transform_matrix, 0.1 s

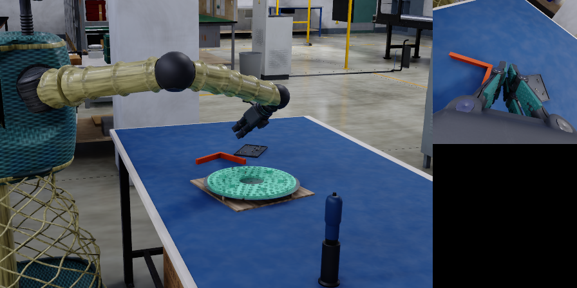R 767 -257 109, -34 67 -67, 89 46 1, 6. Base. Camera -30 -2162 646, 33 90 -27, 94 -35 0
matrix: -0.311 0.889 -0.336 0.767 0.589 0.458 0.666 -0.257 0.746 0.010 -0.666 0.109; gripper: 0.006
base: 0.000 0.000 0.000

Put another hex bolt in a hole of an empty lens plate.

matrix: -0.375 0.888 -0.265 0.734 0.719 0.459 0.522 -0.294 0.585 0.005 -0.811 0.108; gripper: 0.000
